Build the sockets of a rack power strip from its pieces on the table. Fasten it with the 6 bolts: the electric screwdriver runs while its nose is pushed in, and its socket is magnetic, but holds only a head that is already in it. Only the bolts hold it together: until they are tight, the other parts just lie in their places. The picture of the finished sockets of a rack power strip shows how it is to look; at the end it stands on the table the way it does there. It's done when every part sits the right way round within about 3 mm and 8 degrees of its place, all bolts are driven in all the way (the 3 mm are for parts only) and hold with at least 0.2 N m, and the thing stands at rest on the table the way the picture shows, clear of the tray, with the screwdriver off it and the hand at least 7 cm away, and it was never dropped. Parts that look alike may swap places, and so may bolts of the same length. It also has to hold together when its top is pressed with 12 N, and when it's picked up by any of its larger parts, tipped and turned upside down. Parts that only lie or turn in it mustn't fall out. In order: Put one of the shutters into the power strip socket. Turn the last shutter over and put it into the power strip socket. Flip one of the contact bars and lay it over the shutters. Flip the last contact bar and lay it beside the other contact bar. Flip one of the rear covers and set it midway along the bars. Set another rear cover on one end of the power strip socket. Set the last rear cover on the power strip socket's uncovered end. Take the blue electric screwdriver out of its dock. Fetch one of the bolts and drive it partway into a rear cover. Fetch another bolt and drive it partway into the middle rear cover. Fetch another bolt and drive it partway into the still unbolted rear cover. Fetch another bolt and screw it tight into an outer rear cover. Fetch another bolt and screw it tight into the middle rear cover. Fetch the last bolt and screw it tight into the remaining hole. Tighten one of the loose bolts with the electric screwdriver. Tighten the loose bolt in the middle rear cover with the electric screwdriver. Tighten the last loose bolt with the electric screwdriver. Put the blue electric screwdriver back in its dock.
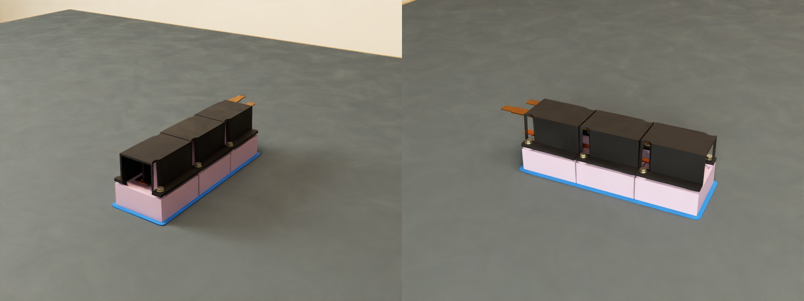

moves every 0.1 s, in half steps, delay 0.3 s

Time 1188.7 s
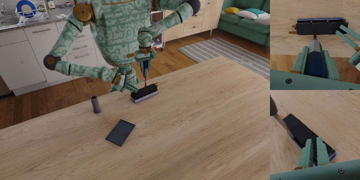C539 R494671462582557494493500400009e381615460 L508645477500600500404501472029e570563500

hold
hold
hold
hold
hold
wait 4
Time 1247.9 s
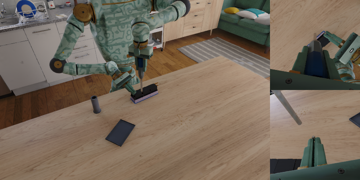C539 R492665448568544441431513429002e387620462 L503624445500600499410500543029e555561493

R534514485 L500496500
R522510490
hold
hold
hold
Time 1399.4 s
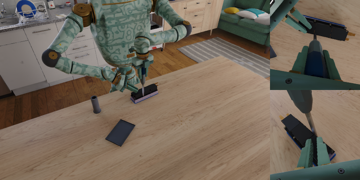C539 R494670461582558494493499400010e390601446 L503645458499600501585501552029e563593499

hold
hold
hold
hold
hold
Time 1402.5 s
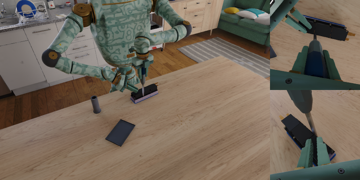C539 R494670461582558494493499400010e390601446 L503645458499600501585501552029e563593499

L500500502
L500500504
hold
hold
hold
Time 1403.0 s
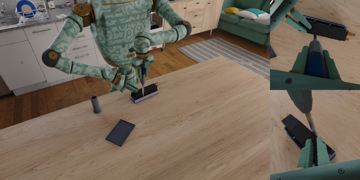C539 R494670461582557494493499400010e390601446 L503645458499600501585501552029e563593500

L500502500
L500506500
L500510500
L500512500
L500514500
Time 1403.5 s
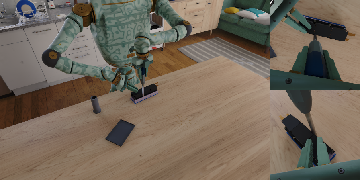C539 R494670461582557494493499400010e390601446 L503645458499600501585501552029e564593500

L500510500
hold
L500508500
hold
hold
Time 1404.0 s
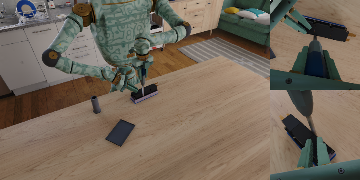C539 R494670461582557494493499400010e390601446 L503647458499600501585500552029e563595500

hold
hold
hold
hold
hold
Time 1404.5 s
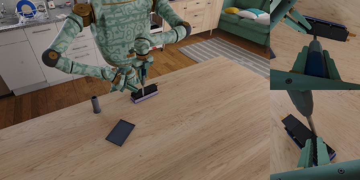C539 R494670461582557494493499400010e390601446 L503647458499600501585500552029e563595500

L500508500
hold
hold
hold
hold
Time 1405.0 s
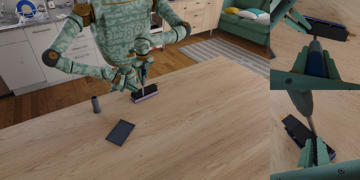C539 R494670461582557494493499400010e390601446 L503647458499600501585500552029e563595500

hold
L500508500
hold
hold
hold
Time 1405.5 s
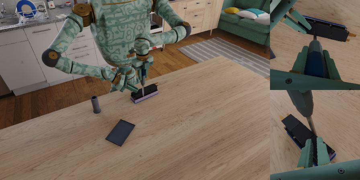C539 R494670461582557494493499400010e390601446 L503647458499600501585500552029e563595500

R500502500
R502506500
R502508500
R500508500
R500506500 L500508502
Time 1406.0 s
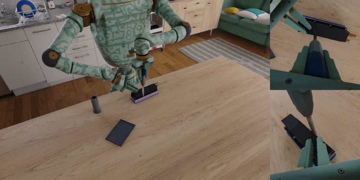C539 R494671461582558494493499400010e390602446 L503648458499600501585500552029e563595500

R500504500
R500504500
hold
hold
hold
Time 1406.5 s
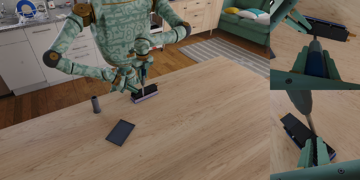C539 R495672461582557494493499400010e390603447 L503648458499600501585501552029e563595500

hold
hold
hold
hold
hold
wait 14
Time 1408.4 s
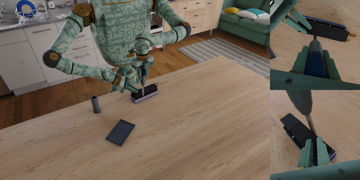C539 R495672461582557494493499400010e390603447 L503648458499600501585501552029e563595500

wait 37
L500506500
L500496500
L500488500
L500486500
L500482500
L502480500
L502478498
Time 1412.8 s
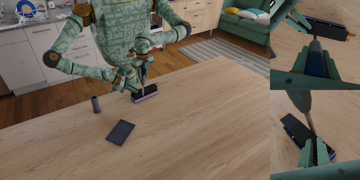C539 R495672461582557494493499400010e390603447 L503646458499600501585501552029e563594500

L502472498
L504466502
L514462510
L526466519
L543480527
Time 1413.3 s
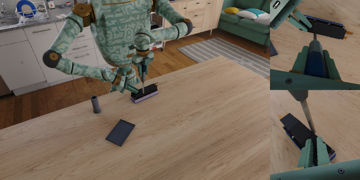C539 R495672461582557494493499400010e390603447 L503640458499600501585501552029e564590499

L551492531
L543498527
L528500517
L512500508
L502498502
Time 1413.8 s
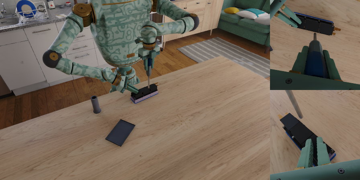C539 R495672461582557494493499400010e390603447 L513635464499600500585501552029e573585503

hold
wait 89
L500502500
L502506500
L502508500
L500510500
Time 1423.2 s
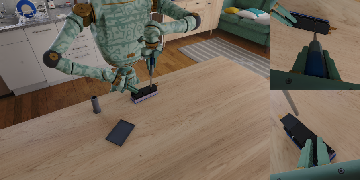C539 R495672461582557494493499400010e390603447 L515635465499600501585501552029e577585506

L500510500
L500510500e498518504
L500510502
L498510502
L498508502
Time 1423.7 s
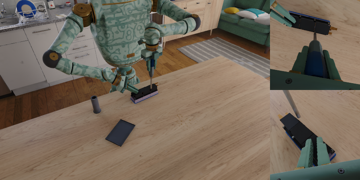C539 R495672461582557494493499400010e390603447 L516638465499600501585501552029e576587506

L498508500
L498510502
L498510502
L498508502
L500508500
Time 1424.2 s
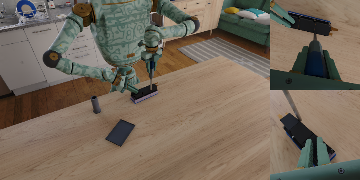C539 R495672461582557494493499400010e390603447 L516641465499600501585501552029e576591507

L500506500
L500504500
L500504500
hold
L500502502
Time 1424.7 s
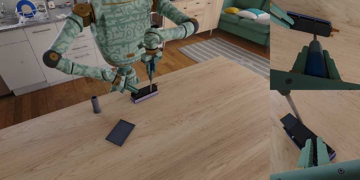C539 R495672461582557494493499400010e390603447 L515644465499600501585501552029e576593507

hold
L500502502
hold
R500500500500500500500 L500498500
hold
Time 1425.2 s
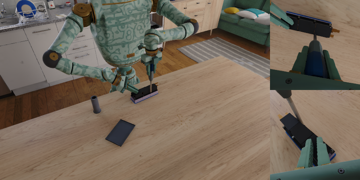C539 R495672461582557494493499400010e390603447 L515645465499600501585501552029e575594508

hold
hold
hold
hold
hold
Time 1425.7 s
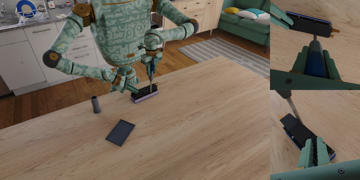C539 R495672461582557494493499400010e390603447 L515645465499600501585501552029e575594508

hold
hold
hold
hold
hold
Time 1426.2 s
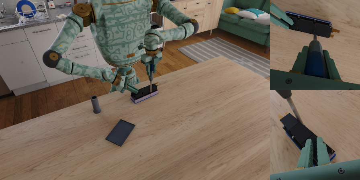C539 R495672461582557494493499400010e390603447 L515645465499600501585501552029e575594508

hold
hold
hold
hold
hold
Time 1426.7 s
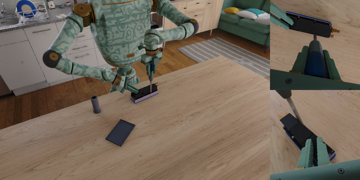C539 R495672461582557494493499400010e390603447 L515645465499600501585501552029e575594508

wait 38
L500500500
hold
L502500498
hold
hold
L500500500
L498502500
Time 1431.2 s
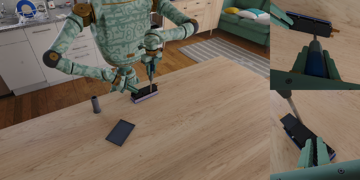C539 R495672461582557494493499400010e390603447 L515645465499600501585501552029e575594508

L498504500
L500508500
L500512500
L502514500
L500512500
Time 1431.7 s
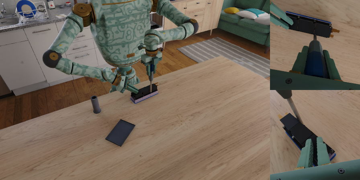C539 R495672461582557494493499400010e390603447 L515646465499600501585500552029e575594507

L500510500
hold
hold
hold
hold
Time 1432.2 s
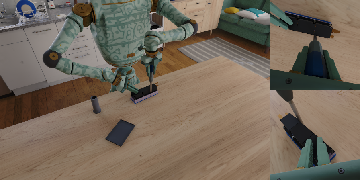C539 R495672461582557494493499400010e390603447 L515647465499600501585500552029e575595508

hold
hold
L500508500
hold
hold
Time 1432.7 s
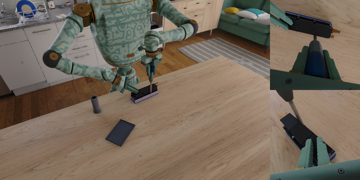C539 R495672461582557494493499400010e390603447 L515647465499600501585500552029e575595508

hold
L500508500
hold
hold
L500508500
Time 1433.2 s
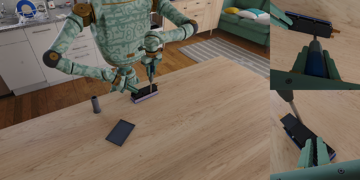C539 R495672461582557494493499400010e390603447 L515647465499600501585500552029e575595508

hold
hold
hold
hold
hold
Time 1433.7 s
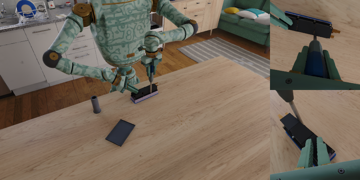C539 R495672461582557494493499400010e390603447 L515647465499600501585500552029e575595508

hold
hold
R500504500
hold
hold
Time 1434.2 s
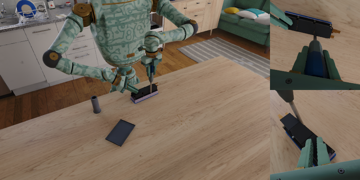C539 R495672461582557494493499400010e390603447 L515648465499600501585500553029e575595508

hold
hold
hold
hold
hold
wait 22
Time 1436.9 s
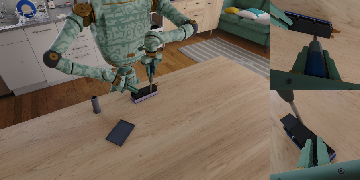C539 R495672461582557494493499400010e390603447 L515648465499600501585500552029e575595508

hold
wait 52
L500506500
L500498500
L500488500
L500486500
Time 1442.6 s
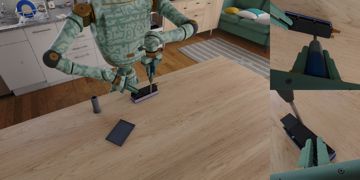C539 R495672461582557494493499400010e390603447 L515648465499600501585500552029e575595508

L500484500
L500480500
L502482500
R490496502 L502482498
R482484500 L500482498
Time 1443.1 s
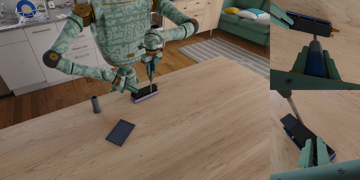C539 R495672461582557494493499400010e390603447 L515645465499600501585501552029e576593508

R474468493500502504500 L498478500
R472458483502502508500 L498472504
R481454458504504518500 L502470504
R491452436507506528500 L506468504
R492448426507506532500 L514468506
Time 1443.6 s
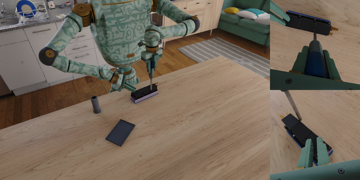C539 R490667460581558493492499400010e387599447 L516640465499600501585501552029e576590507

R488446430507508534500e559360467 L520470512
R483446440507508536500e564360483 L524470517
R479446448505508536500e562368499 L530474521
R477444457505510534500e542394509 L530476521e525486525
R475446469505508532500e524420515 L526478519
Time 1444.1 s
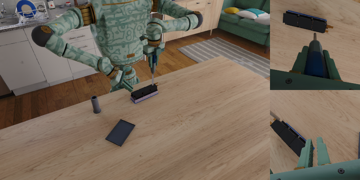C539 R487654444563577493486503401010e395570437 L519632467499600501585501552029e579584507

R470450479507508532500e512438518 L526482519
R468442481507508534500e502448518 L530476517
R462440495507508534500e492462516 L530474519
R454440507509508536500e486474514 L528476521
R448440513509508536500e484478514 L528474519
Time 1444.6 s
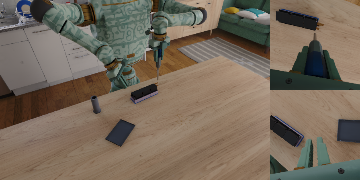C539 R480640434538592494477503403010e403544440 L527626472499600501585501552029e586580513

R444442519507508536500e484478514 L530474517
R450452521505506530500e486484512 L524478515
R462464519504504522500e490492508 L516484514
R478480512504502514500 L510490508
R492492504
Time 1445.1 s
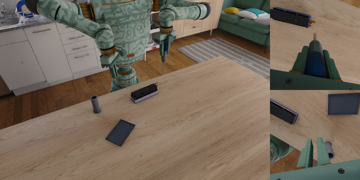C539 R467624436508600498470500405010e399537444 L535620477499600501585501552029e592575521

hold
hold
hold
hold
hold
hold
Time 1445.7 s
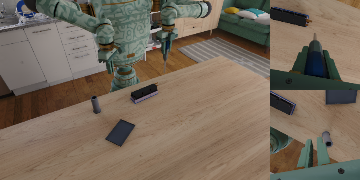C539 R463621438500600500468500405010e398535445 L537619478499600501585501552029e594574523

hold
B500498500
B499494500
B499488500
B499482500
B498476500
B497471500
B497465500
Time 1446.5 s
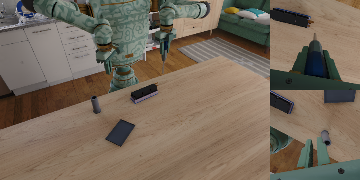C539 R460621437499600500468500405010e395535444 L534619477499600501585501552029e592574522

B497461500
B496456500
B496452500
B496450501
B495447500
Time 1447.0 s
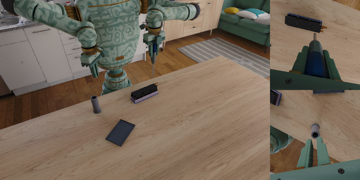C539 R443621430500600500468500405010e380535438 L517619470499600501585501552029e576574516

B495445500
B495444500
B495442500
B495443500
B495444500
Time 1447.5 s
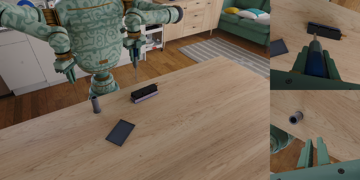C539 R417621420500600500469500405010e354535428 L490619460499600501585501552029e550574506

B495446500
B496448501
B496451500
B496454500
B496458500
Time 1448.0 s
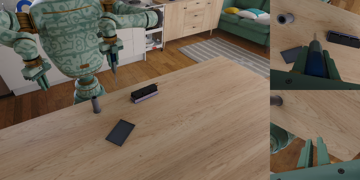C539 R388621409500600500469500405010e325535416 L462619448499600501585501552029e522574495

B496463500
B497468500
B498473500
B498479500
B499485500
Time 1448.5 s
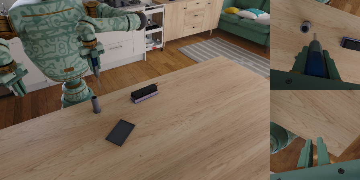C539 R369621401500600500469500405010e303535408 L442619441499600501585500552029e500574486

B499491500
R502498502
hold
hold
hold
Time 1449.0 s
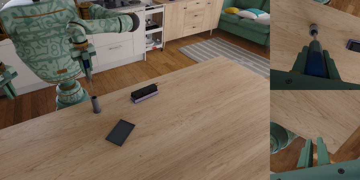C539 R359621397500600500469500405010e294535404 L433619437499600501585500552029e490574482

hold
hold
hold
hold
hold
hold
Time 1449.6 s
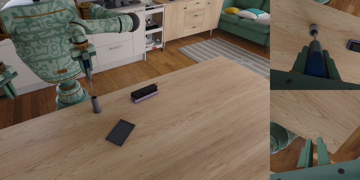C539 R359621397500600500469500405010e294535404 L433619437499600501585501552029e490574482

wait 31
L498506500
L494516498
L494516496
L498506498
hold
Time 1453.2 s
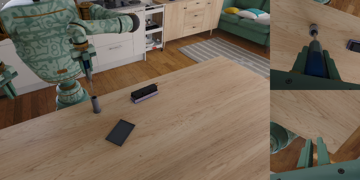C539 R359621397500600500469500405010e294535404 L433620437499600501585501552029e490574482

L500498502
hold
hold
hold
hold
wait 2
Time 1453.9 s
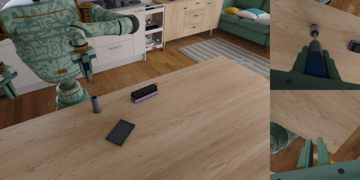C539 R359621397500600500469500405010e294535404 L432622436499600501585501552029e490576481

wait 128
L500498500
L500508498
L500522496
L500540496
L498556498
L498566500
L498566500
L500568502
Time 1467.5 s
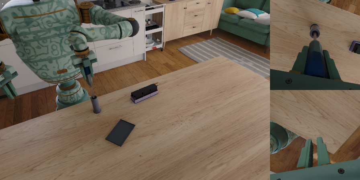C539 R359621397500600500469500405010e294535404 L432629435499600501585501552029e489580481

L500566504
L500556504
L498542502e492540512
L498526500
L500512500
